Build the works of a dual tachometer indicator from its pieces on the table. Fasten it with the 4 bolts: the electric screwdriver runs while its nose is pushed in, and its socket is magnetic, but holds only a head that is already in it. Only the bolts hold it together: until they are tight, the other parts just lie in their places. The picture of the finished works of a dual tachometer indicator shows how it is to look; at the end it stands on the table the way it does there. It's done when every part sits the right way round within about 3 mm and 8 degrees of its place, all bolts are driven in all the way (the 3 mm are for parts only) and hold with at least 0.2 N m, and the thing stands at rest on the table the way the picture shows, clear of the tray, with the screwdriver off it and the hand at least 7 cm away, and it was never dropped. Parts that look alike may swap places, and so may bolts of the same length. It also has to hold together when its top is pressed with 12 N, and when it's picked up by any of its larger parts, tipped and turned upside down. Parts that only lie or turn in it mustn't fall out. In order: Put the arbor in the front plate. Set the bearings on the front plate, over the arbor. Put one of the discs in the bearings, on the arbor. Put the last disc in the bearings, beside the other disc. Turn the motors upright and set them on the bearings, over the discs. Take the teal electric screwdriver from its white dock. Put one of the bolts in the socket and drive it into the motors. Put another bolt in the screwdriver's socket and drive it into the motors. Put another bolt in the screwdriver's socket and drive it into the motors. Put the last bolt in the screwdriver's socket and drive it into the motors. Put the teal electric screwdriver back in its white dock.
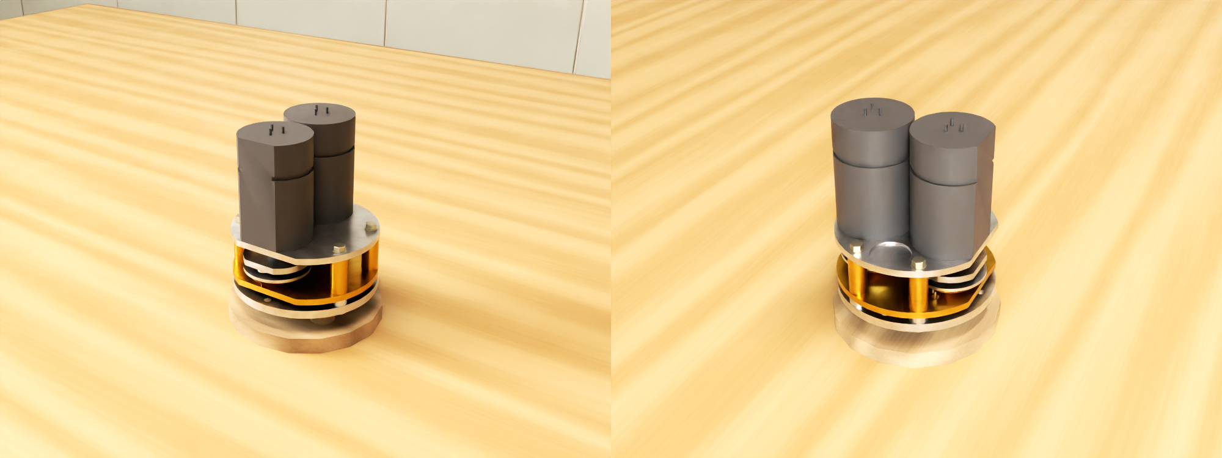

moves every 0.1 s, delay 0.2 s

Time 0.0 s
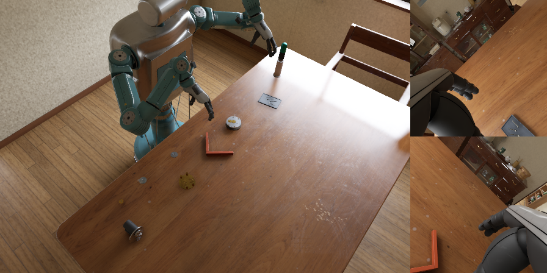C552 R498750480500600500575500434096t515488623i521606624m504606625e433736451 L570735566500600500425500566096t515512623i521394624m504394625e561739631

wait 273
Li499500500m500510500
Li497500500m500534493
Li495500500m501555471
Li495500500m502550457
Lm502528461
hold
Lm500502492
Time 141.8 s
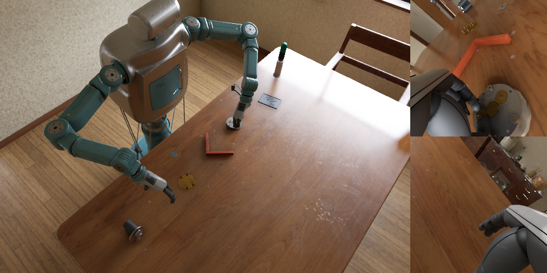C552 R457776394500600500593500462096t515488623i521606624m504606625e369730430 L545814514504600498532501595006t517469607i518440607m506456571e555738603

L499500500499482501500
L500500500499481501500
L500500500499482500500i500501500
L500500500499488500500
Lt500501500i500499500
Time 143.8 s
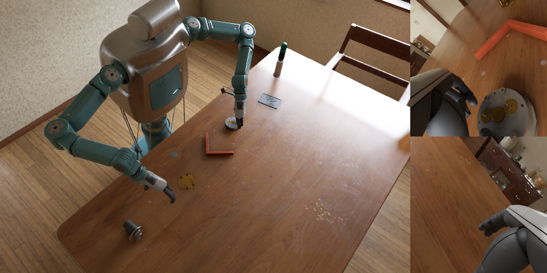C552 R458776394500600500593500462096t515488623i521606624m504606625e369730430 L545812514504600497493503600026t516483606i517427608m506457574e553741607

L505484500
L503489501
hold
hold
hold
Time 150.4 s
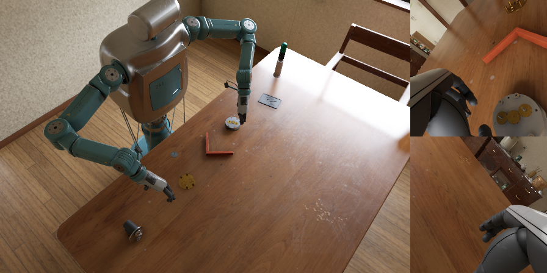C552 R458776394500600500593500462084t515488623i518606624m504568616e369730430 L547805514500600500493500600022t517479606i517427608m506457574e554737608

hold
hold
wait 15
Rt500501500i500499500 L501500500
R501501502500498500500t500505501i499496501 L504498502500499500500
R503503504500494500500t500505501 L508496506500498500500
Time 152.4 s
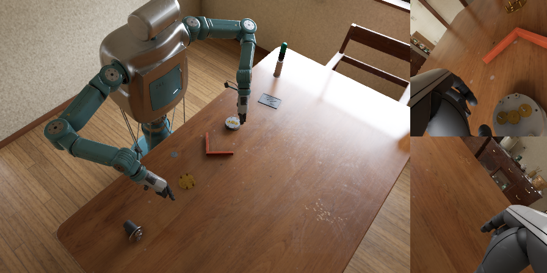C552 R458776394500600500593500462072t515488623i516605624m506544575e369730430 L547805514500600500493500600022t517479606i517427608m506457574e554737608

R505506508500488500500t500505501i500495501 L514492511500496500500
R507508511500483500500t500509502i500489502m500500498 L521489516500495500500
R510510515500479500500t500516503i500483503m500500497 L528485519500494500500
R512512516500475500500t500519502i500481502m500500497 L532482521500492500500
R512514517500473500500t500513501i501488501m500500497 L534481523500491500500
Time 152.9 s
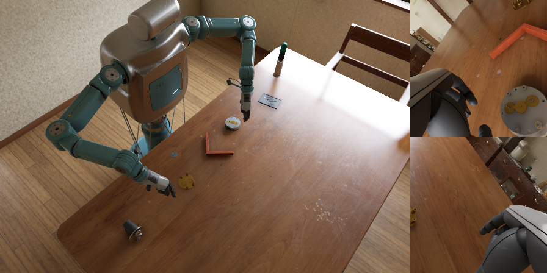C552 R460779398500600500598500481058t515497625i515595626m506544574e371732429 L554801520500600500487500599022t517479606i517427608m506457574e553733615

R511514518500472500500t500506500i501495500m500500497 L535481525500491500500
R511514518500472500500t500486498i500516498m500500503 L535480526500492500500
R511514518500473500500 L536480526500492500500
R512514518500473500500 L536480525500492500500
R512514518500472500500t500494499 L535480524500491500500
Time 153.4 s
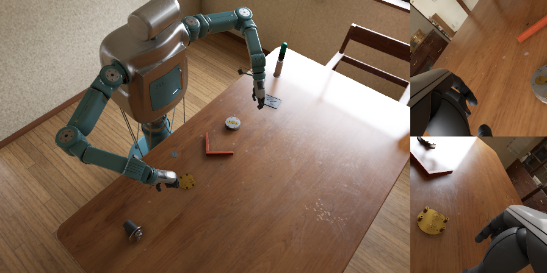C552 R466786407501600500596500529046t515506626i516589627m506544572e380739427 L572791532500600500472500596022t517479606i517427608m506457574e548728625

R512514517500472500500 L534480525501491499500
R512514517500473501500 L533480526501492499500
R512513517500473501500 L531482524500493500500
R511513517500473500500e531506499 L527485520500493500500
R512513517500472500500 L520490515500495500500
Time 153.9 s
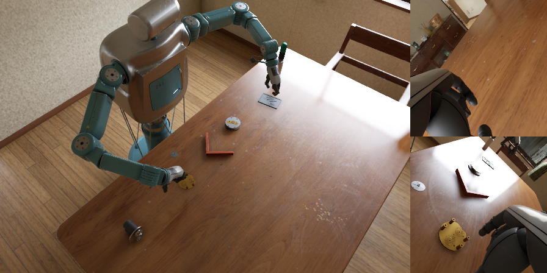C552 R472793416500600500571500571059t515496625i515597626m506544574e395746426 L590780545500600500458500591022t517479606i517427608m506457574e545725630

R512513517500472500500 L514493510500496500500
R513513517500473500500 L508497506
R512513517500473500500
R511512517500475500500
R509511515499479500500
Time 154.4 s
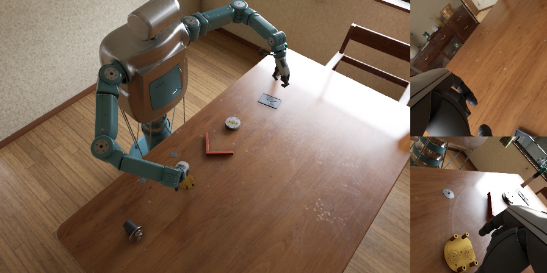C552 R478800425501600501528499596059t515496625i515597626m506544574e412749427 L598776551500600500452500587022t517479606i517427608m506457574e545724630

R507508511499484500500
R504506507500489501500
R502503504500494500500
R501501502500498500500
hold
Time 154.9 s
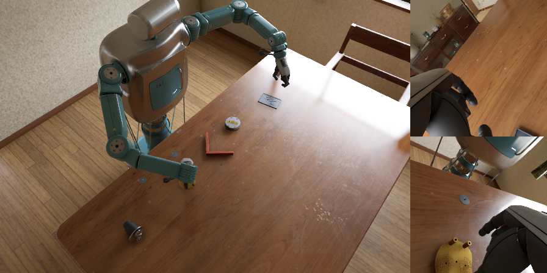C552 R482804431500600500498500600059t515496625i515597626m506544574e421750429 L598776551500600500452500587022t517479606i517427608m506457574e545724630

hold
L500500500
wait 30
R500503500
R500506500
R500510500
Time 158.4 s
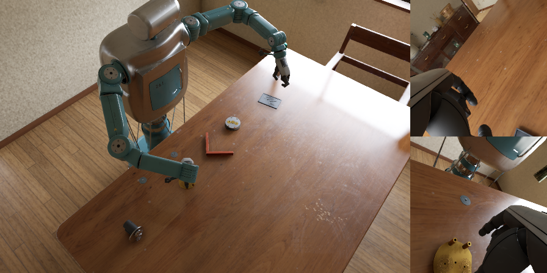C552 R482805431500600500497500600059t515496625i515597626m506544574e421751430 L598776551500600500452500588022t517479606i517427608m506457574e545724631

R500512500
R499513501500499500500
R499514501
R500512500
R500509500
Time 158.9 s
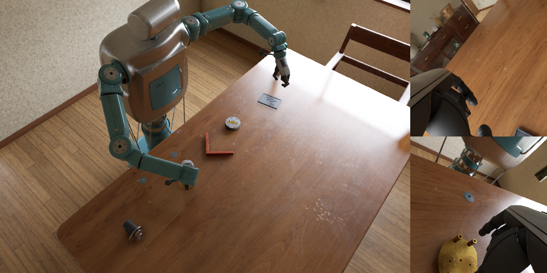C552 R481810431500600500496500600059t515496625i515597626m506544574e422753431 L598776551500600500452500588022t517479606i517427608m506457574e545724631

R500506500
R500505500
hold
hold
hold
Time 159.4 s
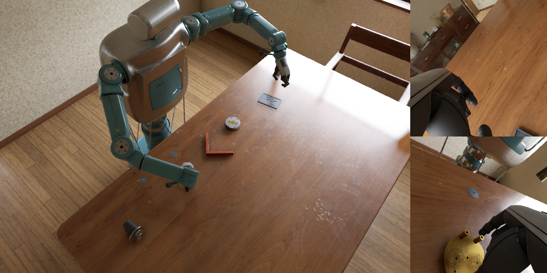C552 R482814431500600501496500600059t515496625i515597626m506544574e423754432 L598776551500600500452500588022t517479606i517427608m506457574e545724631

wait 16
R500501500
hold
R500501500
hold
hold
hold
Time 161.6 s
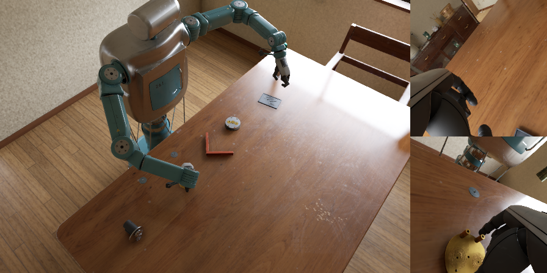C552 R482815431500600500496500600059t515496625i515597626m506544574e423754432 L598776551500600500452500588022t517479606i517427608m506457574e545724631

hold
hold
hold
hold
hold
hold
hold
hold
hold
hold
hold
hold
hold
hold
R500501500
R501502500
hold
R500501500
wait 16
Rt500503500i500497500
Rt500509500i500491500
Rt500511500i500489500
Rt500510500i500491500
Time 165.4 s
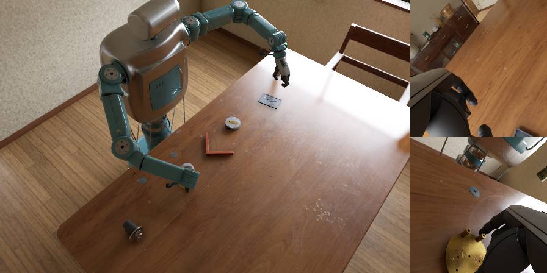C552 R482815431500600500496500600057t515498625i515595626m506544574e423755432 L598776551500600500452500588022t517479606i517427608m506457574e545724631

Rt500501500i500499500m500500499
Rt500505501i500495501m500500497
hold
Rt500508500i501491500m500500497
Rt500508500m500500497
Rm500500497
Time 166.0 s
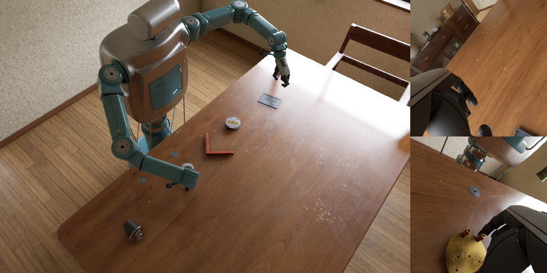C552 R482815431500600500496500600050t515502625i515590626m506544571e423755432 L598776551500600500452500588022t517479606i517427608m506457574e545724631

Rm500500497
Rm500500497
Ri500493501m500500497
Rm500500497
Rm500500497
hold
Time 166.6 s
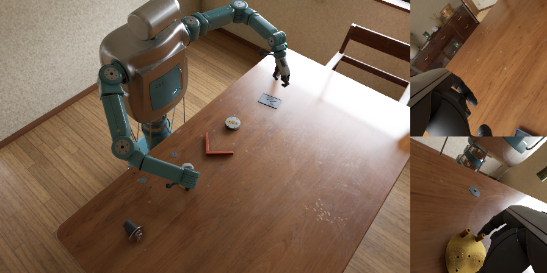C552 R482815431500600500496500600050t515502624i516590625m506544566e423755432 L598776551500600500452500588022t517479606i517427608m506457574e545724631

Ri500492500m500501498
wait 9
R500499500
R500497500
R500495500
R500492500
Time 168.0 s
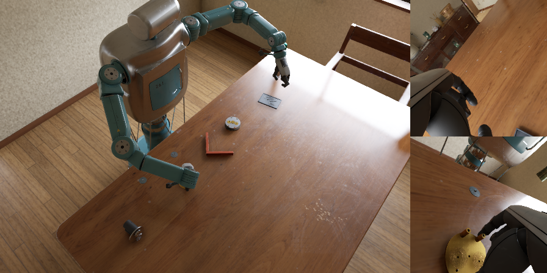C552 R482815431500600500496500600050t515502624i515590625m506545563e423754432 L598776551500600500452500588022t517479606i517427608m506457574e545724631

R500489500e497494495
R500486501
R502485504500501500500
R505484507500502500500
R509483511500503500500
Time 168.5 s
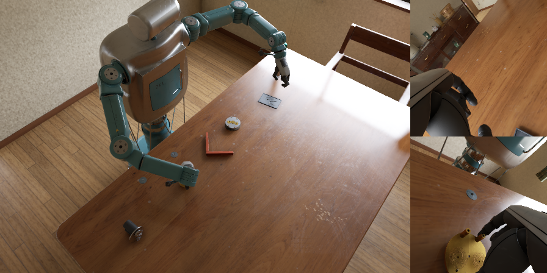C552 R482810432500600500496500600050t515502624i515590625m506545563e421752430 L598776551500600500452500588022t517479606i517427608m506457574e545724631

R512484516500504500500
R516485521501506500500
R519487526501507500500
R521490530500508500500
R521492532500508500500
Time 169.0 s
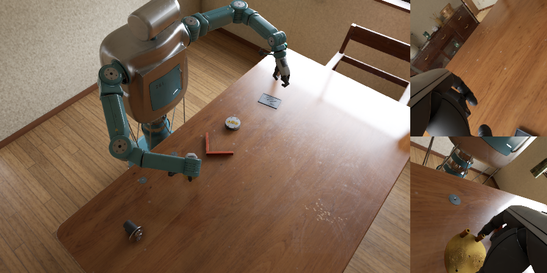C552 R488802439500600500504500600050t515502624i515590625m506545563e423752430 L598776551500600500452500587022t517479606i517427608m506457574e545724631

R522494533500508500500e510501504
R523496533501509500500
R524497532501509500500
R524498534500509499500
R524498535500509499500
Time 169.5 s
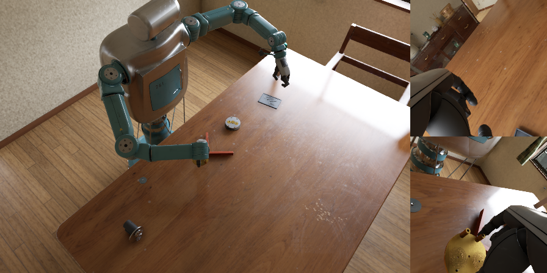C552 R499799456500600501519500598050t515502624i515590625m506545563e429753433 L598776551500600500452500588022t517479606i517427608m506457574e545724631

R523499534500509500500
R524500533500509500500
R524500534500509500500
R524500534500509499500
R524499533500508499500e519500513
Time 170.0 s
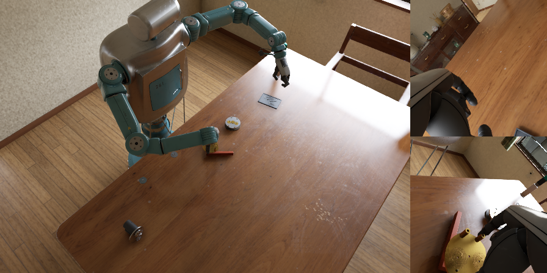C552 R512799474500600500535500594050t515502624i515590625m506545563e439756439 L598776551500600500452500587022t517479606i517427608m506457574e545724631

R524499532500508499500
R525498532500509500500
R524499534501509500500
R524501535500509499500
R523502535500509499500
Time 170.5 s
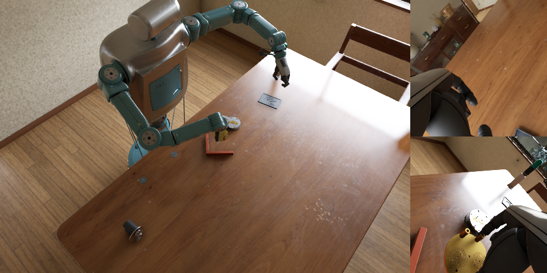C552 R524799491499600500549500587050t515502624i515590625m506545563e450756448 L598776551500600500452500587022t517479606i517427608m506457574e545724631

R524502535500509499500
R523501533500509500500e520496523
R521501530500508500500e519490519
R518501525500506499500e517486514
R514502521500505499500e514486511
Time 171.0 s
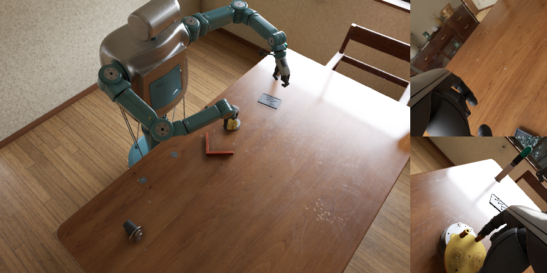C552 R536800509499600501562500578050t515502624i515590625m506545563e460755460 L598776551500600500452500587022t517479606i517427608m506457574e545724631

R511502516500504499500e511488509
R508501511500503500500
R504500506500502500500
Re502497500
hold
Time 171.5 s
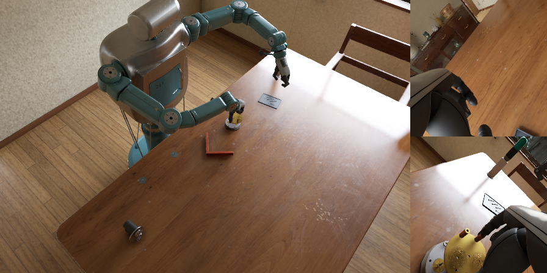C552 R542801518500600500568500573050t515502624i515590625m506545563e466750465 L598776551500600500452500587022t517479606i517427608m506457574e545724631

hold
R500500500
hold
hold
hold
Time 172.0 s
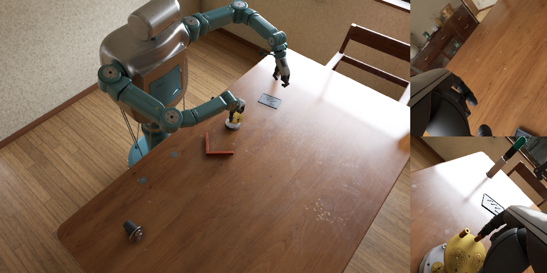C552 R543801518500600500568500573050t515502624i515590625m506545563e466749464 L598776551500600500452500588022t517479606i517427608m506457574e545724631

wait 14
R500500500
R498502499501500501500e499498498
R495505497502501503500
R493508496503501504500e498499494
R492510496503501504500
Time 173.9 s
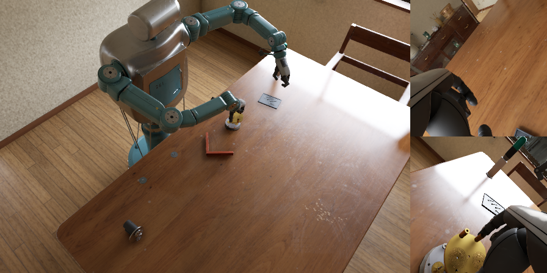C552 R542802518499600501568500573050t515502624i515590625m506545563e465749464 L598776551500600500452500587022t517479606i517427608m506457574e545724631

R495507497
R497504498501500502500
R499503499t501508501
hold
R500501500
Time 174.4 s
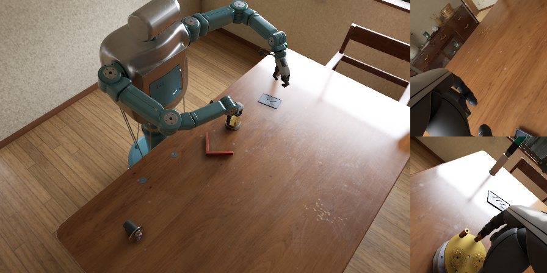C552 R539805516494600505569501572050t515502624i515590625m506545563e465750462 L598776551500600500452500588022t517479606i517427608m506457574e545724631

R499501500
hold
R500501500500500499500t500508500
R500501500
R499501500499500498500
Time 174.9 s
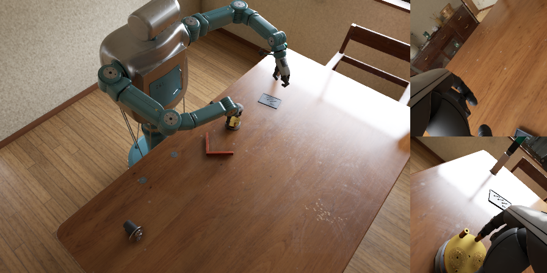C552 R539806516494600505569501572050t516502625i515590625m506545563e464750462 L598776551500600500452500587022t517479606i517427608m506457574e545724631

hold
hold
R499501500500500499500
hold
hold
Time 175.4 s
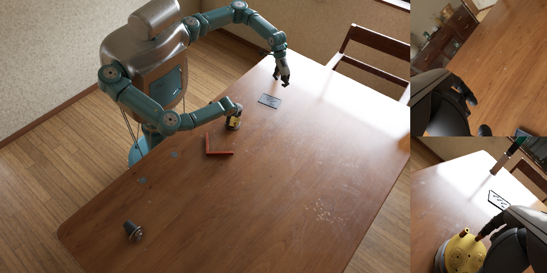C552 R539806516496600504569500572050t516503625i515590625m506545563e464751461 L598776551500600500452500588022t517479606i517427608m506457574e545724631

R500501499499500499500
hold
hold
Rt499508500i500493500
Rt500508500i501494500
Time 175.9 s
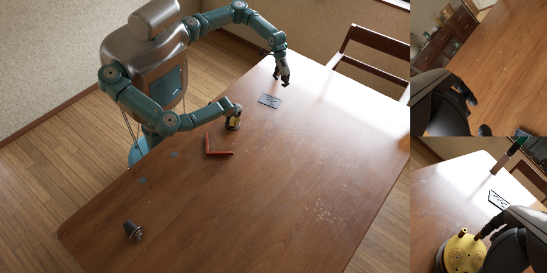C552 R539807516498600503569499572043t516507625i515585626m506545563e463751461 L598776551500600500452500588022t517479606i517427608m506457574e545724631

Rt500508500i501494500
Rt500507499i500496499
R500500501t500505499m500500501
Rt500500499i499505500m500499508
Rt501496500i500508501
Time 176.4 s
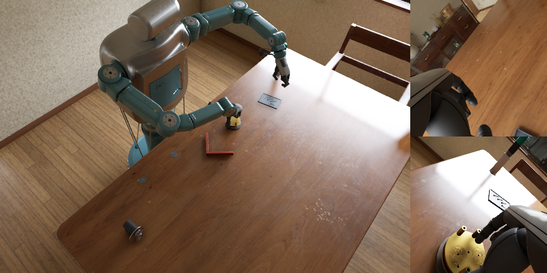C552 R539807516498600503569499572033t515513625i516577625m506545563e463751461 L598776551500600500452500588022t517479606i517427608m506457574e545724631

Ri500506500m500500507
Rt500492500i500509500m500500505
Rt500489500i500516499
Rt500485500i501523498
Ri501520497m500500501
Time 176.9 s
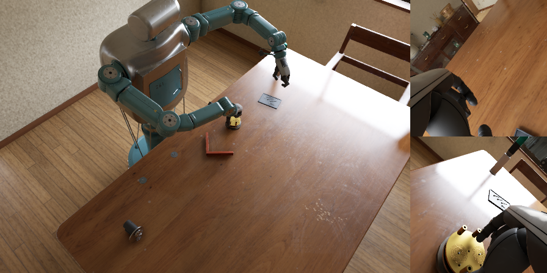C552 R539807516498600503569499572043t515507624i515585625m506544573e463751461 L598776551500600500452500588022t517479606i517427608m506457574e545724631

hold
Ri500499501
Ri500494502
hold
R500497500
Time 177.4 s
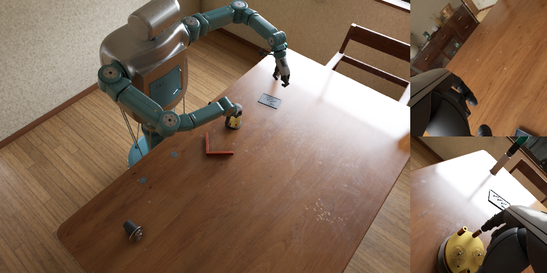C552 R539807516498600503569499572066t515494624i516605624m506544574e463751461 L598776551500600500452500588022t517479606i517427608m506457574e545724631

R500493500
R500488499
R500485499
R500484500
R500484501
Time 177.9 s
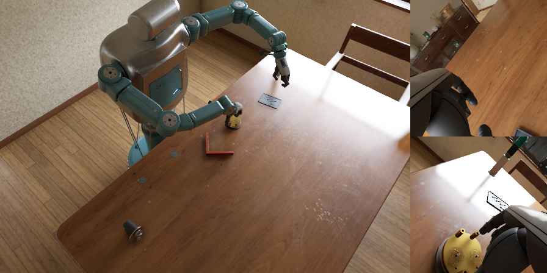C552 R539803516498600503569499572064t515494624i516601625m506544574e463749460 L598776551500600500452500588022t517479606i517427608m506457574e545724631

R500487501
R500491500
Re500495498
hold
hold
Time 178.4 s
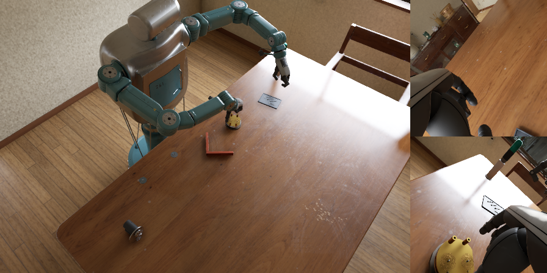C552 R539797516498600503569499572064t515494624i516601625m506544574e464746459 L598776551500600500452500588022t517479606i517427608m506457574e545724631

hold
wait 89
Rt500498500i500502500
Rt500496499i500503499
Rt500495499i500504499
hold
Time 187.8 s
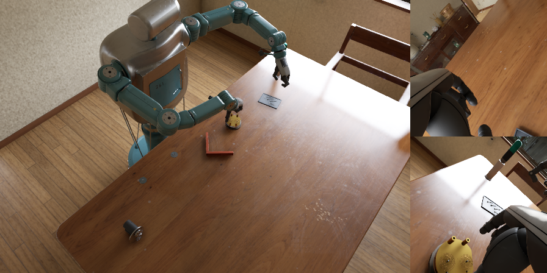C552 R539797516498600503569499572067t515492624i516603625m506544574e464746459 L598776551500600500452500588022t517479606i517427608m506457574e545724631

hold
hold
hold
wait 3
B496494500
B488483501
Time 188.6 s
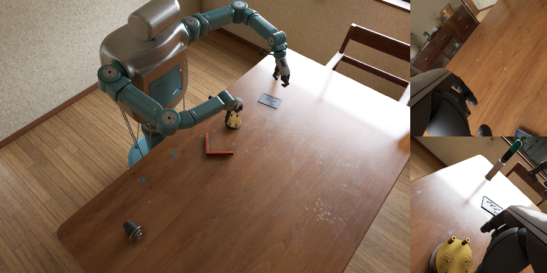C552 R539797516498600503569499572072t515488623i516605624m506544574e464746459 L598776551500600500452500588022t517479606i517427608m506457574e545724631

B479470502
B474461502
B472459502
B476465502
B483475502
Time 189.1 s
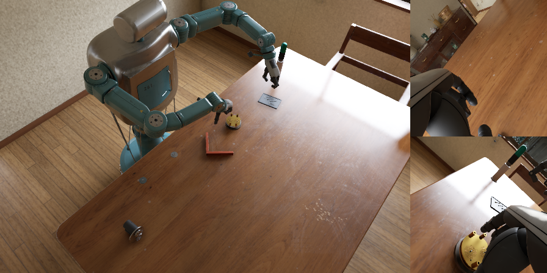C552 R520797512498600503569499573072t515488623i516605624m506544574e446746454 L579776548500600500451500587022t517479606i517427608m506457574e526724627

R502501501500500500500 B492489501
hold
hold
hold
hold
